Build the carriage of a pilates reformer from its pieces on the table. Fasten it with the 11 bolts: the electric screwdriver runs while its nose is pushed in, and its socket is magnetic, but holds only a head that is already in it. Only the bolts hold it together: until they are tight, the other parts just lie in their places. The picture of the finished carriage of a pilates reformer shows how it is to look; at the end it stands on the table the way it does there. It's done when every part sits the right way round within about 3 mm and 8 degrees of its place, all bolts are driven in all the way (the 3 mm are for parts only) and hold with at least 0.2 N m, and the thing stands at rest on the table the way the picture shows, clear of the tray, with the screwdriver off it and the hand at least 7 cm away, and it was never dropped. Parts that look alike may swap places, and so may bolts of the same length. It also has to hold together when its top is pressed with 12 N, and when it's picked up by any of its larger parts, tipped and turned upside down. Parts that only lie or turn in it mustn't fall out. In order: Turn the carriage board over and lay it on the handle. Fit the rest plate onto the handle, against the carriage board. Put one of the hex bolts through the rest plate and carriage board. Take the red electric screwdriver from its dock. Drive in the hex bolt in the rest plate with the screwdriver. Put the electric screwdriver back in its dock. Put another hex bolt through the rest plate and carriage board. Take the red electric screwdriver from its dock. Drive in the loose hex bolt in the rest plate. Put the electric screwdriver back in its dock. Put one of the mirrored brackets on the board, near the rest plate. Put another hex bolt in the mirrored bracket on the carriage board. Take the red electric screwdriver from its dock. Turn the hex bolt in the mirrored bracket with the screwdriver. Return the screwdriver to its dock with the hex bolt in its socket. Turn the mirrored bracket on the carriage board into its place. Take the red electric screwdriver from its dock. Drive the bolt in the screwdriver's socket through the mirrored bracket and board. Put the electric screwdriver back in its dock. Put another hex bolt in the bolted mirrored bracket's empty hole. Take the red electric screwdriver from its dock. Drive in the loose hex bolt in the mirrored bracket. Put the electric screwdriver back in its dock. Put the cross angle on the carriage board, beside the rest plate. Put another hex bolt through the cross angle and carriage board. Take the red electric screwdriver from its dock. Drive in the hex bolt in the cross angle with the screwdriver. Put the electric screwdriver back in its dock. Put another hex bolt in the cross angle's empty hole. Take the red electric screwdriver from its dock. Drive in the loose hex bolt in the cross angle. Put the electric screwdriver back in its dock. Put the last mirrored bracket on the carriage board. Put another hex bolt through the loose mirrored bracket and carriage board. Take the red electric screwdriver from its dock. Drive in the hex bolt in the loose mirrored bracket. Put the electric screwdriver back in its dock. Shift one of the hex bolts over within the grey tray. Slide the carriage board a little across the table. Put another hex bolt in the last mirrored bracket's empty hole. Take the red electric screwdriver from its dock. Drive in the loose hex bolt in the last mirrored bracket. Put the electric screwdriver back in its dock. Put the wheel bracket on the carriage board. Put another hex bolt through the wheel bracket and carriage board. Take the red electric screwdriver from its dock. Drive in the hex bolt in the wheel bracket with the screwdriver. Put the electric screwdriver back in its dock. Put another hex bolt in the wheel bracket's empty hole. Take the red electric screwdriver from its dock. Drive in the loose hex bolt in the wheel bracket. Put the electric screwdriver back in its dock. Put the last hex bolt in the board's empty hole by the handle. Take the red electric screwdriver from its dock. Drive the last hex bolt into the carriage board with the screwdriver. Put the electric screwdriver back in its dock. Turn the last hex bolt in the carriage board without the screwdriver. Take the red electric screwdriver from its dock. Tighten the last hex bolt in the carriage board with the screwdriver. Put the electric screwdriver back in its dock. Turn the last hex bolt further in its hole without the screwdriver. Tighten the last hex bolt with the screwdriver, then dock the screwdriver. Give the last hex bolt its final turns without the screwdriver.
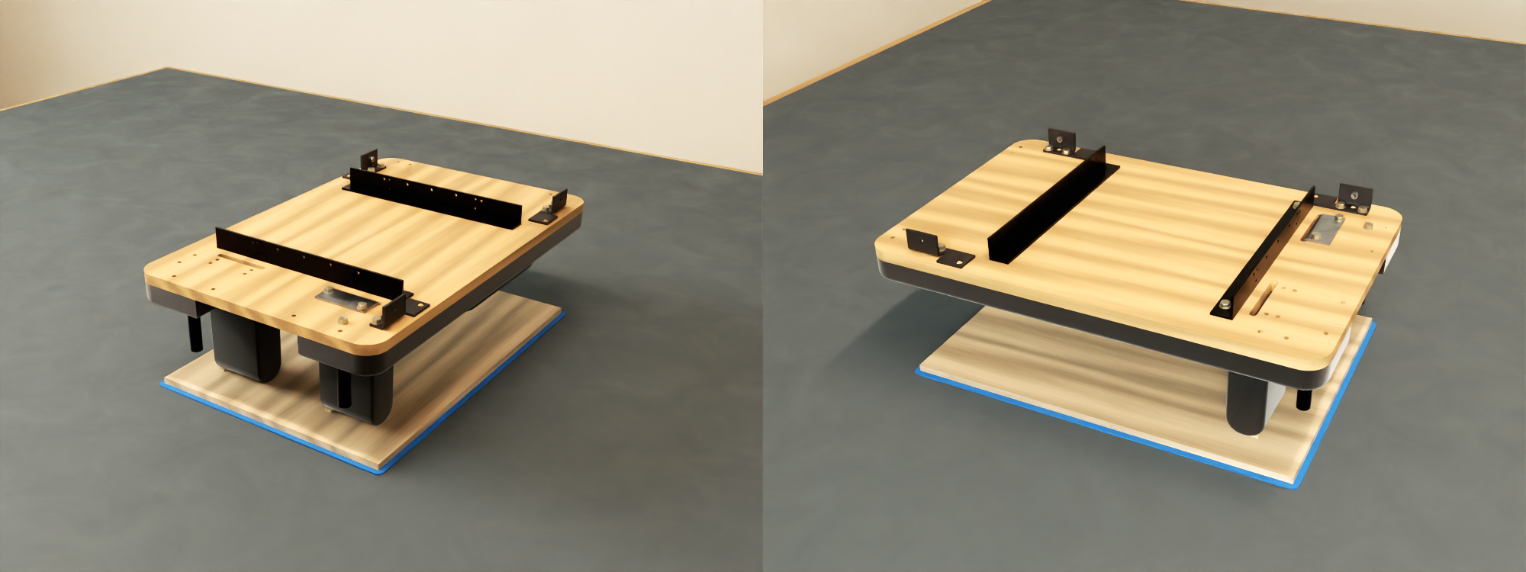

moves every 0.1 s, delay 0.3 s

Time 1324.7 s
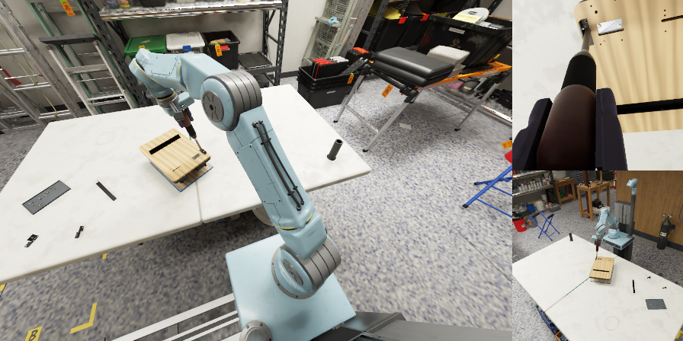C552 R433599385512599505432512427034e490544330

hold
hold
hold
hold
hold
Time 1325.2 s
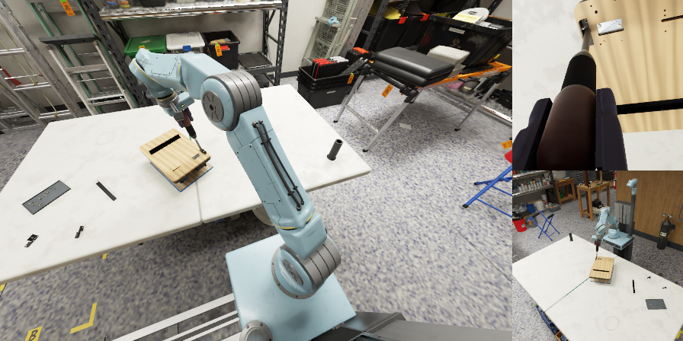C552 R433599385512599505432512427034e490544330

hold
hold
hold
hold
R499500500
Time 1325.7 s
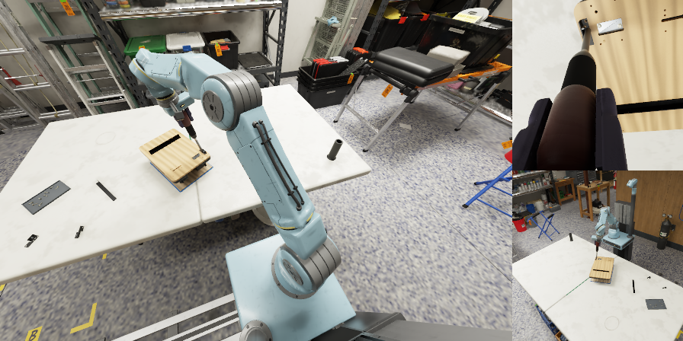C552 R433599385512599506432512427034e490544330

hold
hold
hold
hold
hold
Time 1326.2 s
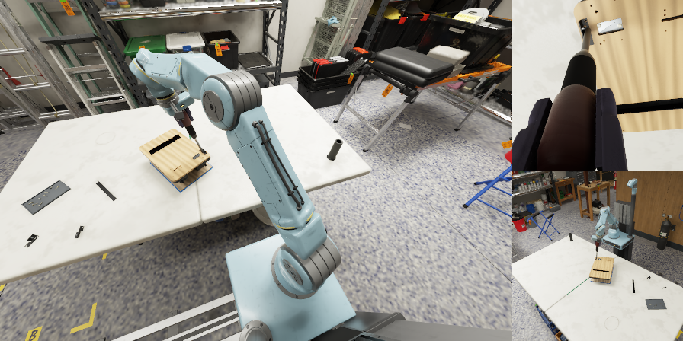C552 R433599385511599505432512427034e490544330

hold
hold
hold
hold
hold
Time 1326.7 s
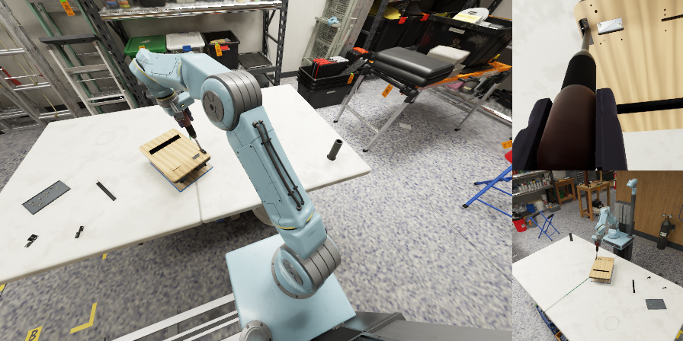C552 R433599385511599506432512427034e490544330

hold
hold
hold
hold
hold
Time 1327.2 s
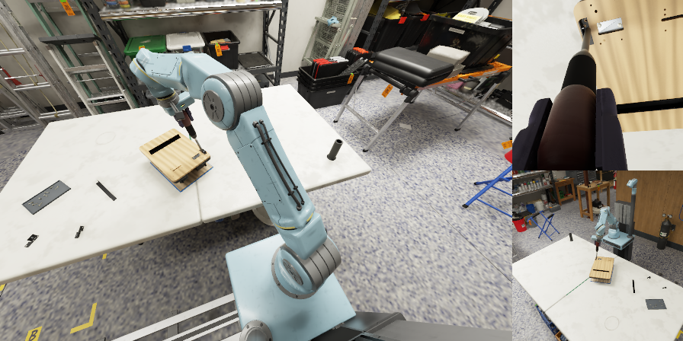C552 R433599385511599506432512427034e490544330

hold
hold
hold
hold
hold
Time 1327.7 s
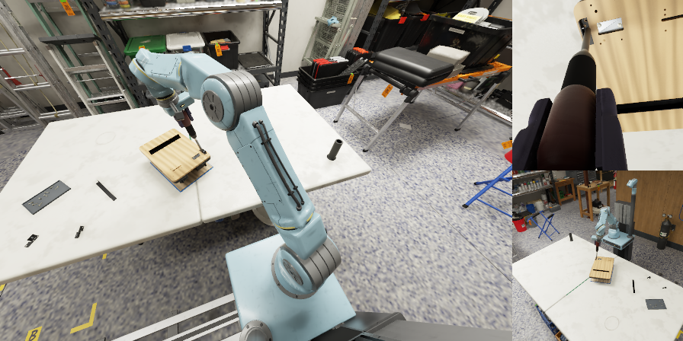C552 R433599385511599506432512427034e490544330

hold
hold
hold
hold
hold
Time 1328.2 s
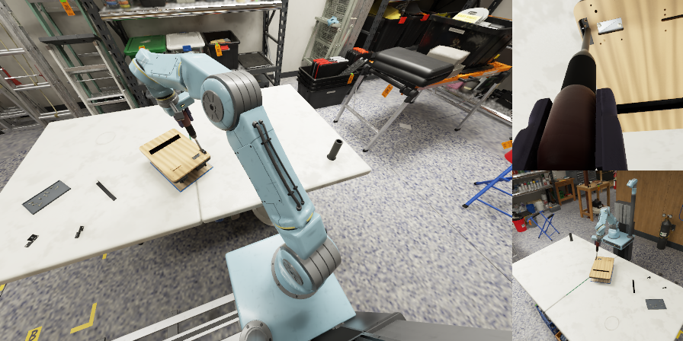C552 R433599385511599506432512427034e490544330

hold
hold
hold
hold
hold
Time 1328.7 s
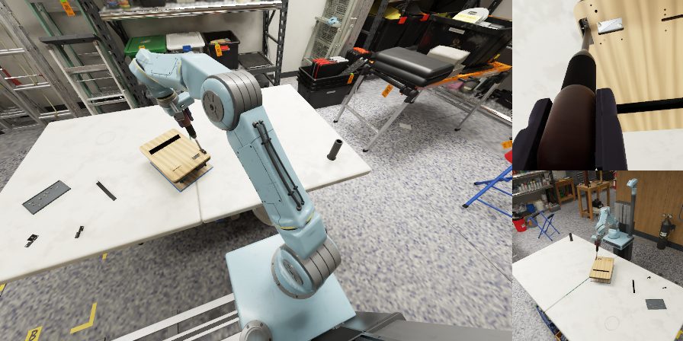C552 R433599385511599506432512427034e490544330

hold
hold
hold
hold
hold
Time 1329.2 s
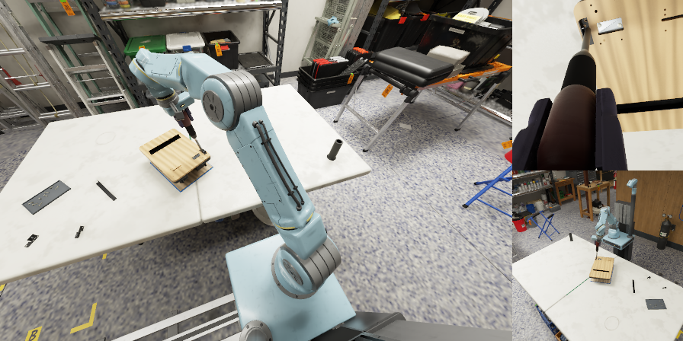C552 R433599385511599506432512427034e490544330

hold
hold
hold
hold
hold
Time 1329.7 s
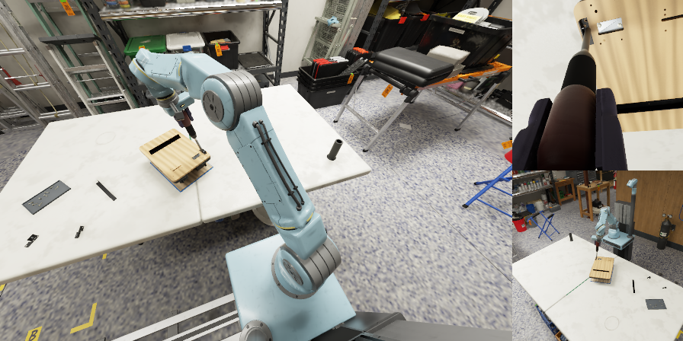C552 R433599385511599506432512427034e490544330

hold
hold
hold
hold
hold
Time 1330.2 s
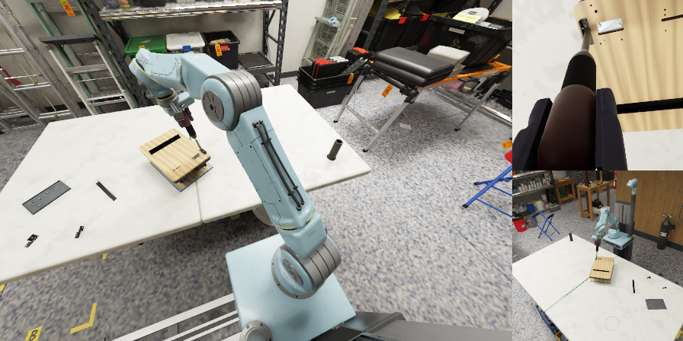C552 R433599385511599506432512427034e490544330

hold
hold
hold
hold
hold
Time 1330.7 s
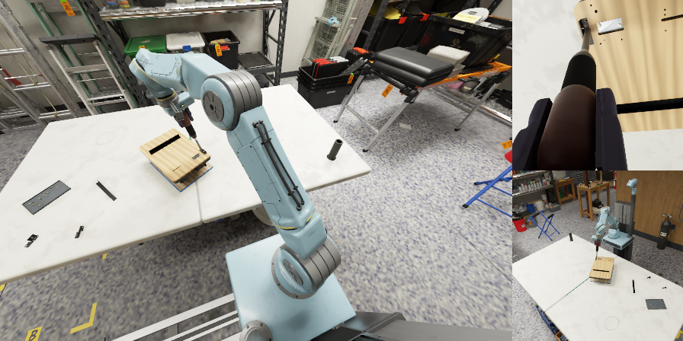C552 R433599385511599506432512427034e490544330

hold
hold
hold
hold
hold
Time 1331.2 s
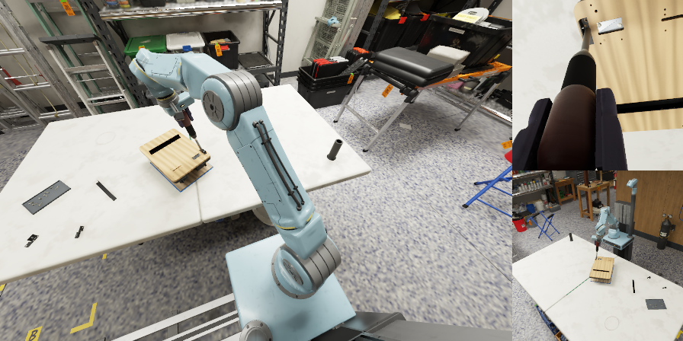C552 R433599385511599506432512427034e490544330

hold
hold
hold
hold
hold
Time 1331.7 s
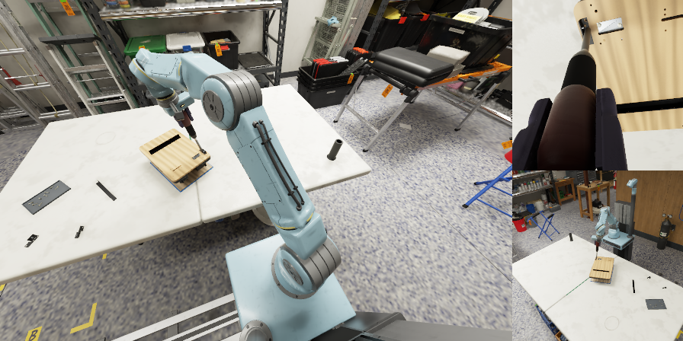C552 R433599385511599506432512427034e490544330

hold
hold
hold
hold
hold
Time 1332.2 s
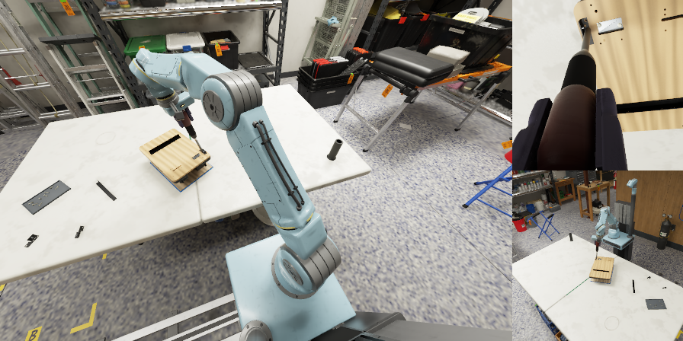C552 R433599385511599506432512427034e490544330

hold
R499500500499500501500
hold
hold
hold
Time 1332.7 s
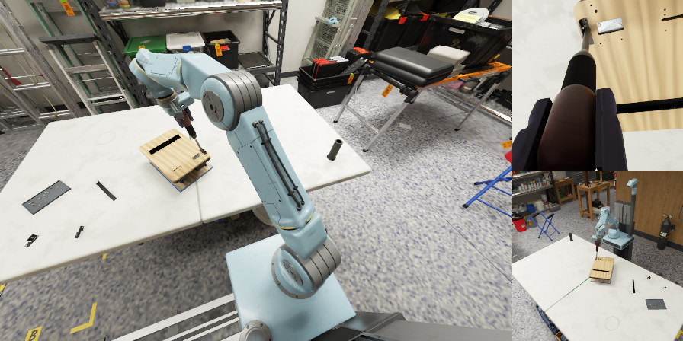C552 R433599385511599506432512427034e490544330

hold
hold
hold
hold
hold
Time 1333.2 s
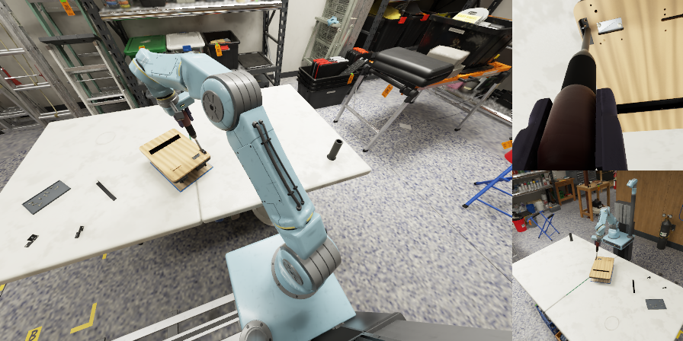C552 R433599385511599506432512427034e490544330

hold
hold
hold
hold
hold
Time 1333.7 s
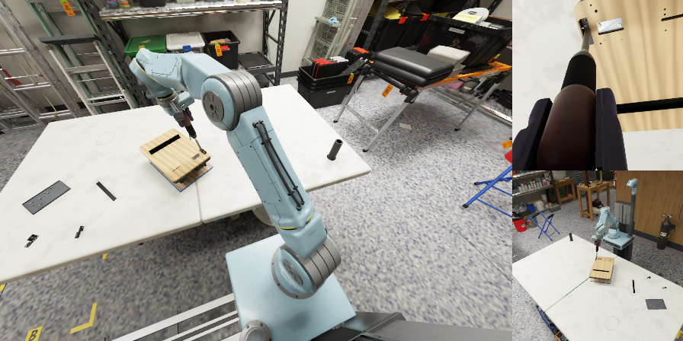C552 R433599385511599506432512427034e490544330

hold
hold
hold
R499501500
R499500500
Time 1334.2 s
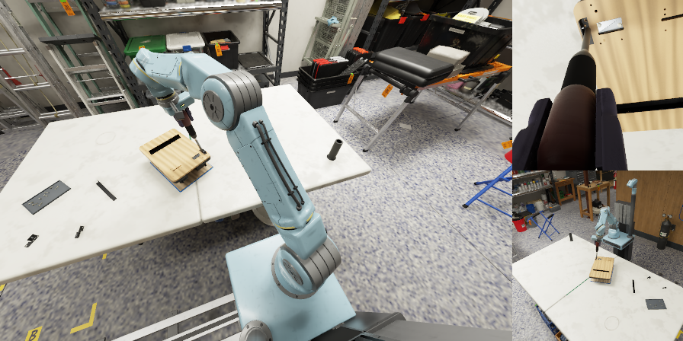C552 R433599385511599506432512427034e490544330

hold
hold
hold
hold
hold
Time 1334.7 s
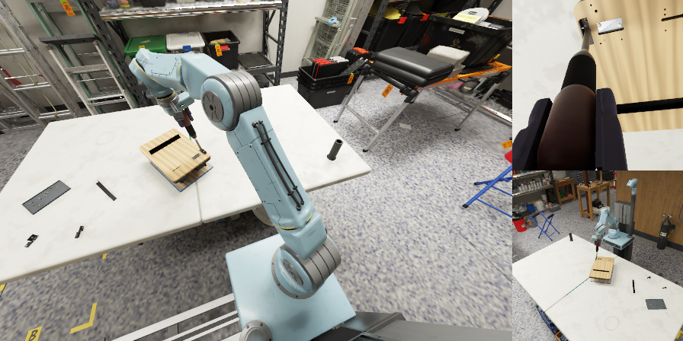C552 R433599385511599506432512427034e490544330

hold
hold
hold
hold
hold
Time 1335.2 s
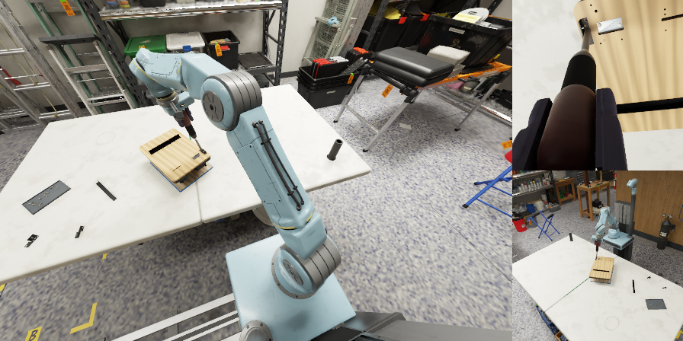C552 R433599385511599505432512427034e490544330

hold
hold
hold
hold
hold
